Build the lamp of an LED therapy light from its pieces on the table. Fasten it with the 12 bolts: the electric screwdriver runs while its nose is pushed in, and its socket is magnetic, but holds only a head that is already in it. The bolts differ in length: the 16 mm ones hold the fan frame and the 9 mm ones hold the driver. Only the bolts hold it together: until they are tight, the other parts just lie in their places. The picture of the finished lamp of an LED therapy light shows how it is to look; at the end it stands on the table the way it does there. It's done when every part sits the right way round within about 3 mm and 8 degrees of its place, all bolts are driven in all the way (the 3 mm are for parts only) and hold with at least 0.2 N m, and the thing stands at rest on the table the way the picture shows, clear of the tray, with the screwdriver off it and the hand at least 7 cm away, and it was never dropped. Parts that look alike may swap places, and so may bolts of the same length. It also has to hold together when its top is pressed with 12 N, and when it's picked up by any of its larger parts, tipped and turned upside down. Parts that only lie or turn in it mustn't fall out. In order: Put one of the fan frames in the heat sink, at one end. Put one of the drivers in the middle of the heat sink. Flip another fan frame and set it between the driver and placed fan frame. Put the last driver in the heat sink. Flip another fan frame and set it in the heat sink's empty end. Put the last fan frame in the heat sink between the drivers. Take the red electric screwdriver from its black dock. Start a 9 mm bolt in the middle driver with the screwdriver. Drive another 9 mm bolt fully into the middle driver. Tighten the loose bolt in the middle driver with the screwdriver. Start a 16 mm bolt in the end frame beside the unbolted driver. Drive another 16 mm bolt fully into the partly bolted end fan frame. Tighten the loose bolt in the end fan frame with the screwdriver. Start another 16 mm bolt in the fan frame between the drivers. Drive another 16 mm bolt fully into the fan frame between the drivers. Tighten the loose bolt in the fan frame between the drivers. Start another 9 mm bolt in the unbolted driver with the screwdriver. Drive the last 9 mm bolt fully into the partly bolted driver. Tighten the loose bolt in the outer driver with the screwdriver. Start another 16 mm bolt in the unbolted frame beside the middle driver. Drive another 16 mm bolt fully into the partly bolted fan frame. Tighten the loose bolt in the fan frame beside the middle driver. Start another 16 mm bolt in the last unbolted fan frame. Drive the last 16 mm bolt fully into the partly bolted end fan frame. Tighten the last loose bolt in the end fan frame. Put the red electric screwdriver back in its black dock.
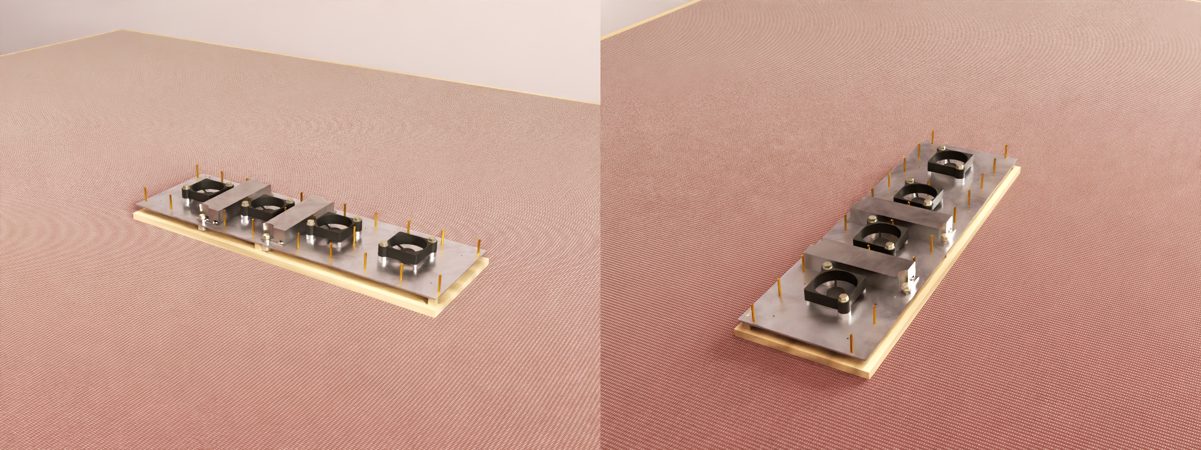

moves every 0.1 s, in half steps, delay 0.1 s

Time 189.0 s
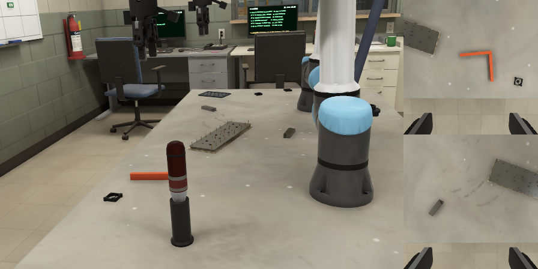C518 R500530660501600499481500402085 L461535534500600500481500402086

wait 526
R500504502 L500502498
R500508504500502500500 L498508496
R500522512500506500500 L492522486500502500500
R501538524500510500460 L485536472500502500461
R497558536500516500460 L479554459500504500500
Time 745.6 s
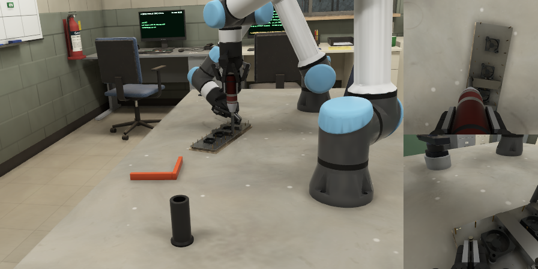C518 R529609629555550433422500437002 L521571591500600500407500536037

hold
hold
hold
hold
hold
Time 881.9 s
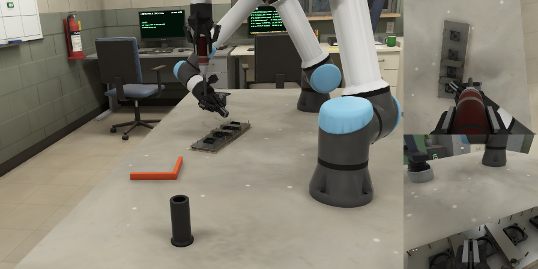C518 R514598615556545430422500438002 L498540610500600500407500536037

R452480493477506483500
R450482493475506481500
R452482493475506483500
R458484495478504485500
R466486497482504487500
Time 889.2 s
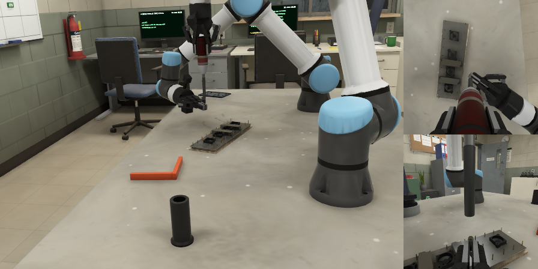C518 R496590612556510418417500444002 L497540610500600500407500536037

L502518498
L500522498
L500520498
L500516498
L500510498
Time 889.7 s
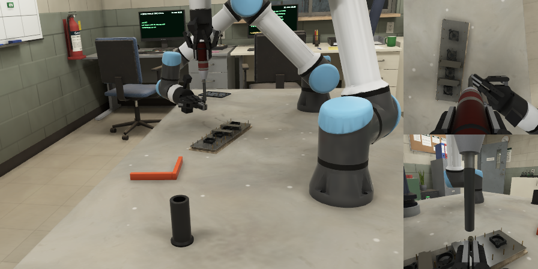C518 R496590612556510418417500444002 L498545610500600500407500536037

L500506500
hold
L500502500
L500502500
L500504500
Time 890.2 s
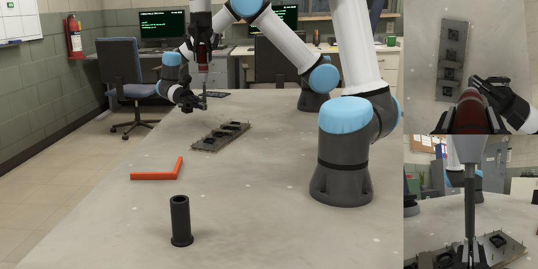C518 R496590612556510418417500444002 L498547610500600500407500536037

L500506500
L500508500
L500510500
L500510500
hold
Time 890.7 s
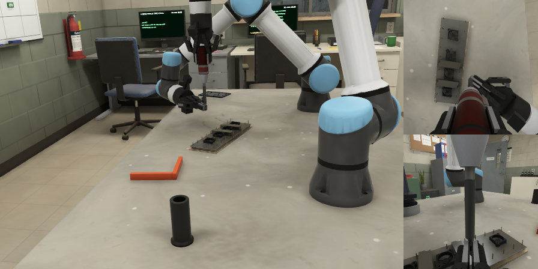C518 R496591612556510418417500444002 L498548610500600500407500536037

L500508500
hold
L502502500
L502498500
L500496500
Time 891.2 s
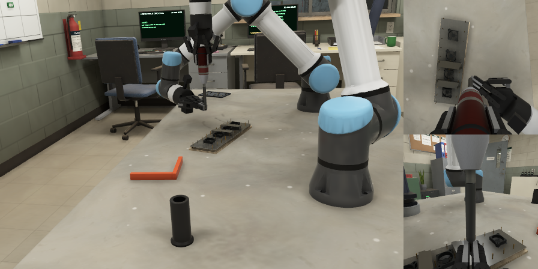C518 R496591612556510418417500444002 L498549610500600500407500536037

L500496500
hold
hold
hold
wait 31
R500500500500500500506
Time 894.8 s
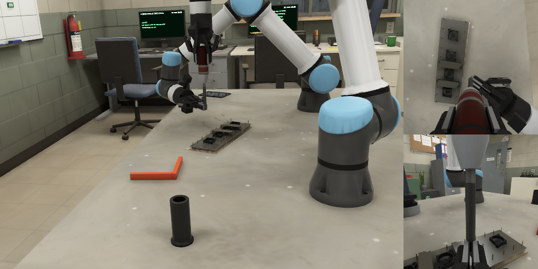C518 R496590612556510418417500444002 L498548610500600500407500536037

hold
hold
hold
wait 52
R496500502 L500496500
R492500508 L500492500
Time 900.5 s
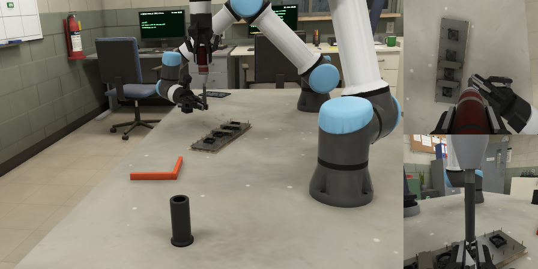C518 R496590612556510418417500444012 L498548610500600500407500536037

R487498518 L500488500
R481496531 L502484502
R483494537500500504500 L510492502
R489492540500498510500 L522502503
R498492554501496520500 L544516507
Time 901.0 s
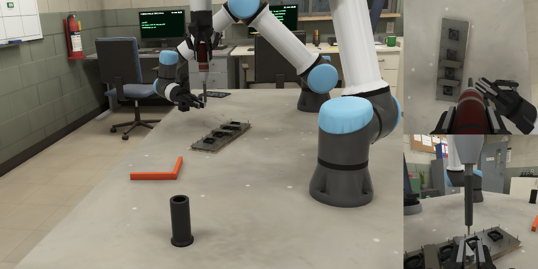C518 R492589619556511418417498444012 L499546610500600500407500536037

R506492572501496530500 L564526512
R511494592503494540500 L578534516
R511498600503490544497 L582536516
R511498604503488544506 L576536514
R513496604505486544500 L566532514
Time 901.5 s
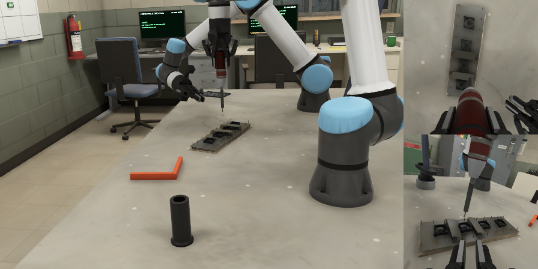C518 R493588642553530421425473439008 L518555614500600500407500536037

R511496608505484546500 L546526509
R509496608505484544500 L524520501
R509498610507482542500 L510516500
R511500608507478542500 L504514500
R513504610507476542500 L500512500
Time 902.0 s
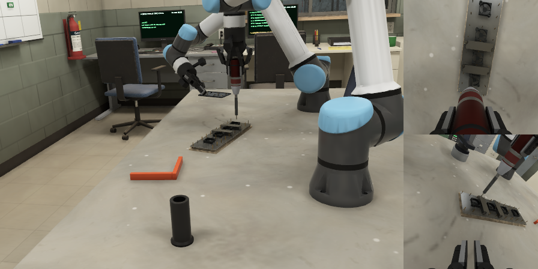C518 R496587672547553429451449429008 L527562615500600500407500536037

R513508612509476542500 L498510500
R511510610509476540500 L498506498
R509512610509474538500
R509514610511472536500
R507512608513470536500 L500498500
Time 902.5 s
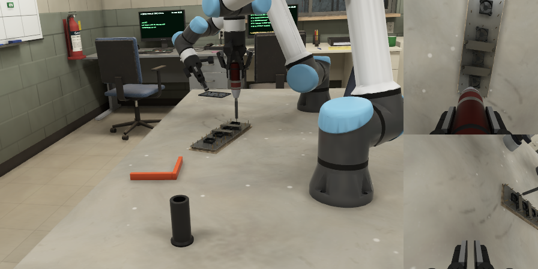C518 R499589699538571441485442420008 L527564615500600501407500536037

R507510606513468536500
R507510606513468534500
R505512610515468532500
R505516610515466532500
R507518608517466530500
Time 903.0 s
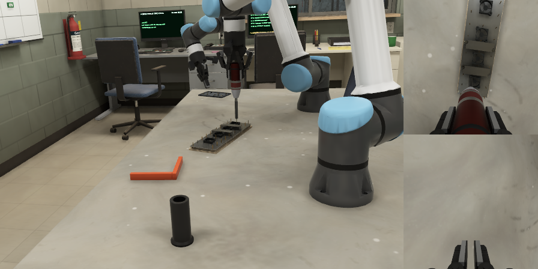C518 R501593728527587459526452416008 L527564615500600501407500536037

R509520608517466528500
R507522608519464525500
R503524608519464525500
R505524606521464523500
R509526604521464521500
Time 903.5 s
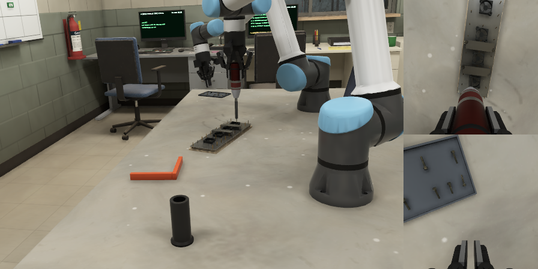C518 R503599761512597480564477427008 L527564615500600501407500536037

R509524594521468519500
R506524582518472515500
R504518562514478512500
R503514544510484508500
R501508526508492506500
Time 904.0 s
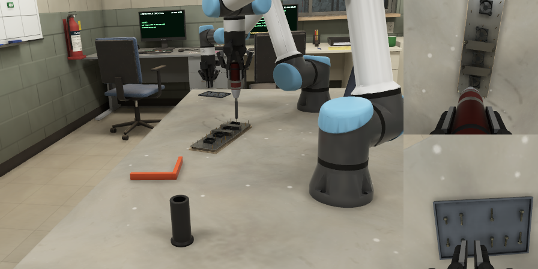C518 R505604782501600496583497444008 L527564615500600500407500536037

R500506510
hold
R500502500500498500500
hold
R500500500500500500500
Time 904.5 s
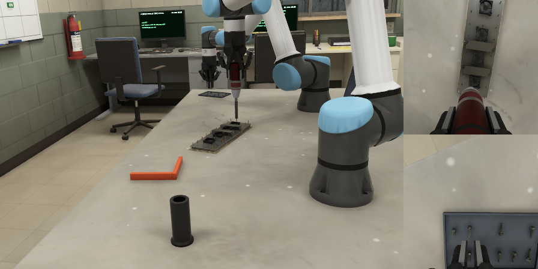C518 R505605785500600498585499447008 L527564615500600500407500536037

R500500500
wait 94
R500502502 L500500500
R500504502 L498502498
R500514502 L498504498
R500522502 L500502500
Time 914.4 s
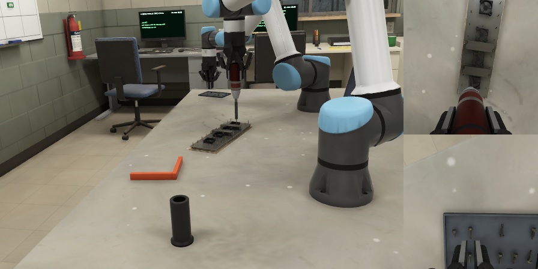C518 R505607785500600498584499446008 L526565615500600500407500536037

R500524500 L500502500
R500520500 L500502500
R500516500
R500510500 L500500500
R498504500 L500502500
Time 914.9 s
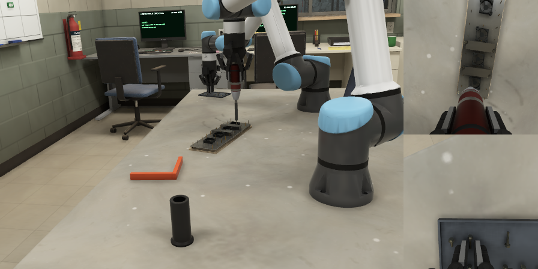C518 R505612785500600498584499446008 L526566615500600500407500536037

R498504500
R500502500
R500502500
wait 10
R500502500500500500503
R500502500500500500497 L500500500
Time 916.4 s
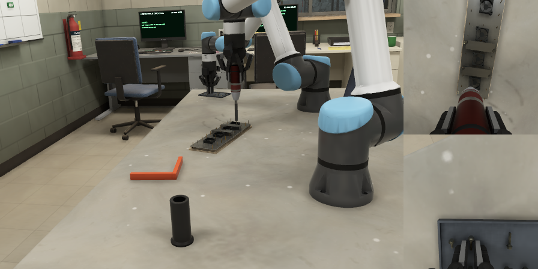C518 R505612785500600498584500446008 L526567615500600500407500536037

L502502500
R500496500 L502504500
R500502500 L500504500
L500504500
L500504500
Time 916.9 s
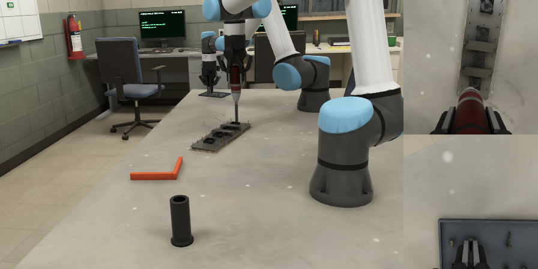C518 R505612785500600499584500446002 L527568615500600500407500536037

hold
L498500500
hold
L498500498
L502500496
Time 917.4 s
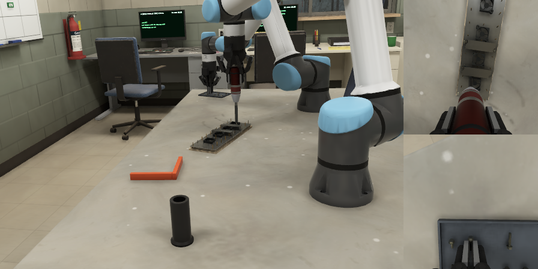C518 R505612785500600499584500446002 L526568615500600501407500536037

L504500498
L504500500
L504500502
L500500504
L498502504
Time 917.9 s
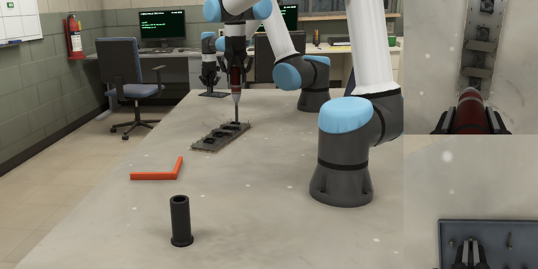C518 R505612785500600499584500446002 L527568615499600501407499536037

hold
L498504498
L500506498
hold
hold
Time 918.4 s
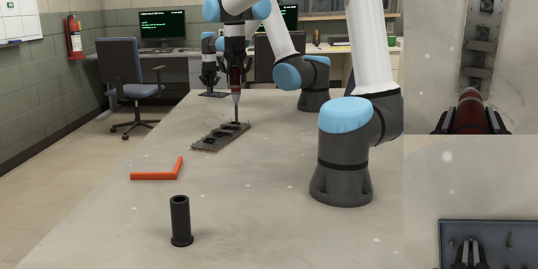C518 R505612785500600499584500446002 L527569615500600500407500536037

hold
L500504498
hold
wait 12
R500498500
R502494500 L500506500
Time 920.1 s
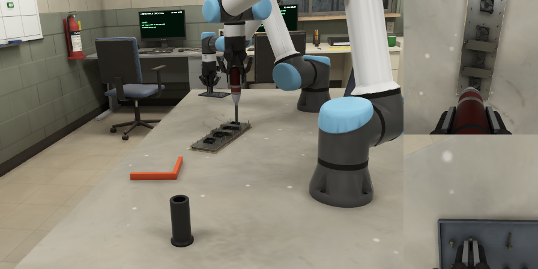C518 R505612785500600499584500446002 L527569615500600501407500536037

R500480500 L500508500
R498462500 L500510500
R496454496500502500500
R496460486498504498500
R491468468496508496500
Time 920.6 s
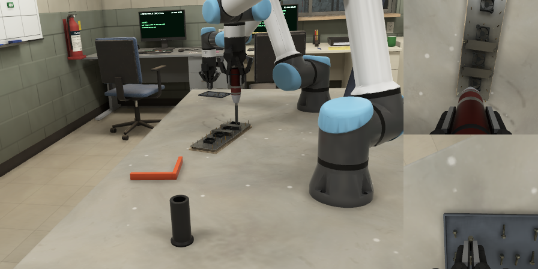C518 R504604785500600499584500445002 L526569615500600500407500536037

R486474448494516494500 L500504500
R482480431492522490500
R477486415488526488500
R477486403488530486500
R481488393488532484500
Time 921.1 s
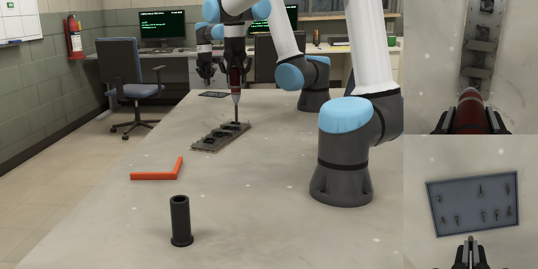C518 R500599767506599491572489431002 L526569615500600500407500536037

R487488390488530484500
R489486390490530484500
R487484390489530482500
R485488390489530480500
R487492390489530480500
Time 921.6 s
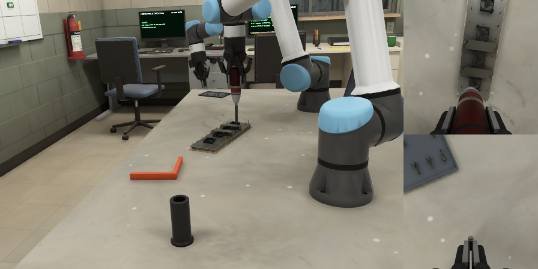C518 R497595737517596479546473416002 L526569615500600500407500536037

R491494392491530482500
R493494392491530480500
R493494394491528478500
R493494394493528478500
R495496394493528478500
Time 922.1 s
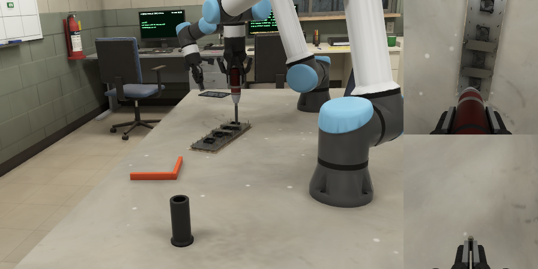C518 R494593710526591468519462409002 L526569615500600500407500536037

R499498394493528478500
R501500394495528476500
R503498394495526476500
R505498394495526476500
R507500396495526476500
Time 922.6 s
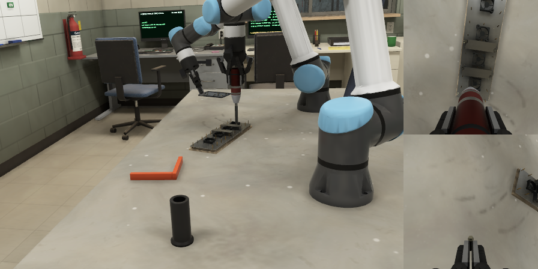C518 R494592681536583457487459410002 L526569615500600500407500536037

R509502394497526474500
R511504392497524472500
R509506392497524474500
R511508390497524472500
R515510392499522472500
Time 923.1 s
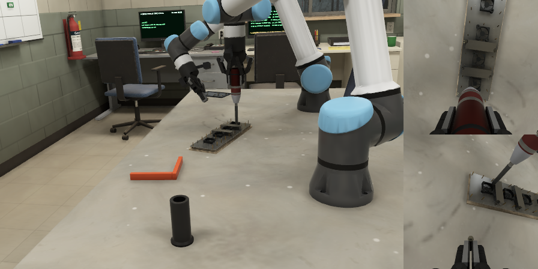C518 R497593649544572446454467417002 L526569615500600500407500536037

R519514393499522472500
R521514393499522472500
R521512397499522472500
R523512397501520470500
R523512405501518470500
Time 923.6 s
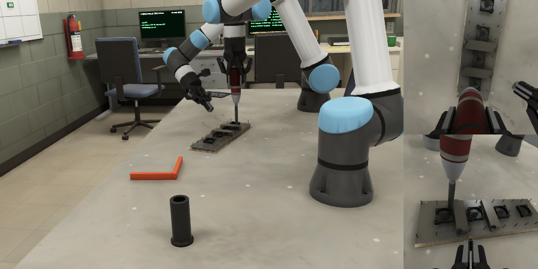C518 R503596620551560438432484428002 L526569615500600500407500536037

R523514409501516472500
R518514427501514480500
R512514448500510486500
R505516472498506492500
R500526488
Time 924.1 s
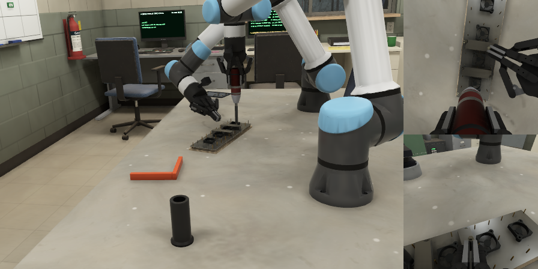C518 R508599600555550433423500436002 L526569615500600500407500536037

R498528496
R498522498
R500516500
R500510500
R500504500
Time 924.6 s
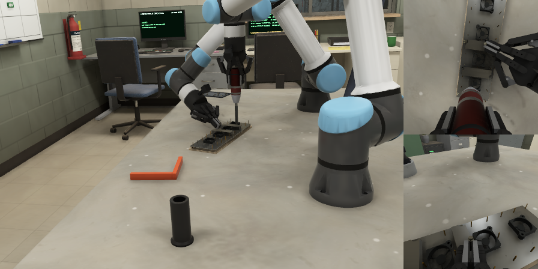C518 R508605599555549433423500437002 L526569615500600500407500536037

R500504500
R500504500
R500504502
R500506502
R500506502502500500500
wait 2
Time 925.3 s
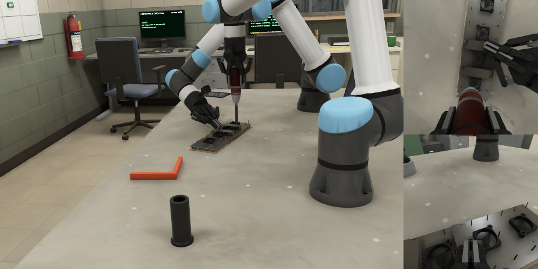C518 R508605599555549432422500437002 L526569615500600500407500536037

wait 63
L500502500
L500500500
L500492498
L502478498
L500464500
L500460502
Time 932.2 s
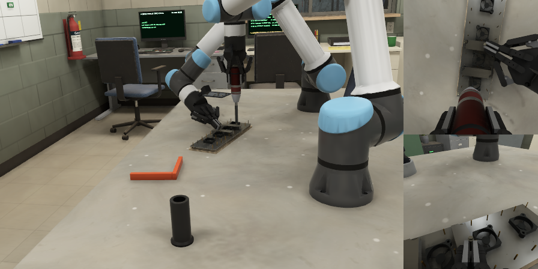C518 R508605600555549432422500437002 L527568615500600501407500536037

L500466502
L500474500
L498482500
L498490500
R500504502
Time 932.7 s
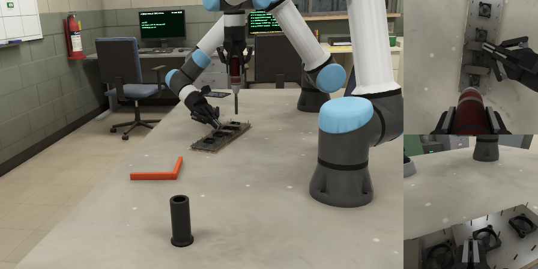C518 R508605600555549432422500437002 L527560615500600501407500536037

R502500500
R502492500
R500478500
R498470502500500500500 L498496498
R496470504498500498500 L496494498
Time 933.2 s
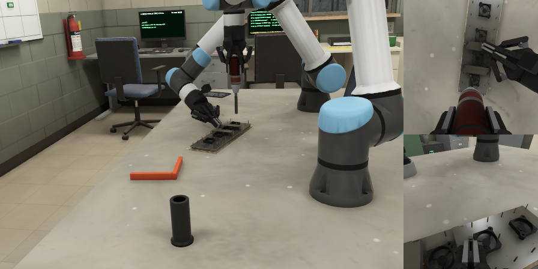C518 R508603600555550433422500437002 L526560615500600500407500536037

R492474506494502496500 L488488498
R486478512488504492500 L472478497
R481482523484504488500 L454468493
R473484529480504485500 L438458490
R471482531475506483500 L430452488
